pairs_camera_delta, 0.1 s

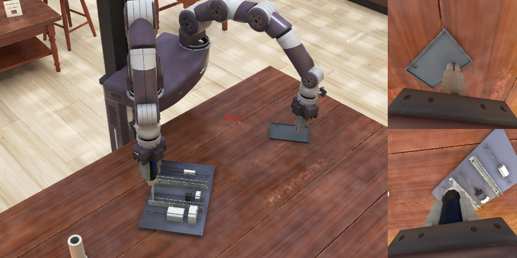R -131 132 1509, -1 77 64, 68 -46 57, 33. L 396 -2 1846, -7 80 60, 47 56 -68, 2. Base. Camera 1218, 1 -77 -64

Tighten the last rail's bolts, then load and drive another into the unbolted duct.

R: position x=+0 y=+3 z=+2 rotation rx=-0.1 ry=+0.0 rz=+0.0 grip=-32 | L: position x=+0 y=+0 z=+0 grip=-2 | base forward=+0 left=+0 turn_left=+0.0
